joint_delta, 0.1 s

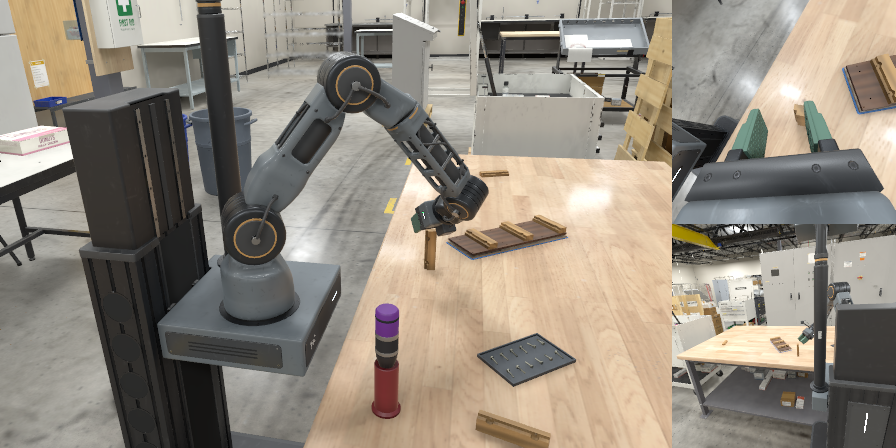R joints -26 30 111 61 66 42, 360 317 138, -44 68 -59, 84 55 1, 47. Torso joints 432. Base. Camera 433 -851 616, -23 90 -38, 97 23 -3

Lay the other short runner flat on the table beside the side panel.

R531523550655535412500 B500500500
